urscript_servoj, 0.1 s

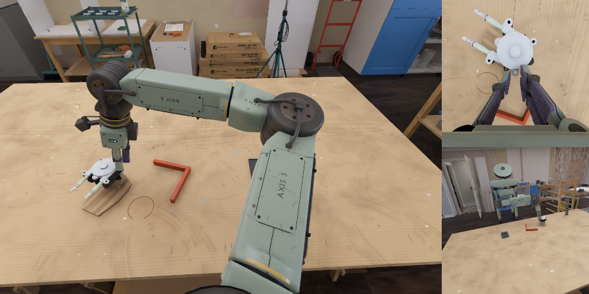R joints 29 100 -81 106 -76 81 -17, 664 261 111, 2 24 -97, 99 9 5, 19. Torso joints 579. Base. Camera 239 -3 554, 73 -3 -68, -4 -100 0
servoj([0.5088, 1.7539, -1.4200, 1.8529, -1.3319, 1.4189, -0.2980])
rq_move(215)
set_torso([0.579])
set_base([0.000, 0.000, 0.0000])

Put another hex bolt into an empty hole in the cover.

servoj([0.5127, 1.7603, -1.4097, 1.8479, -1.3217, 1.4278, -0.3038])
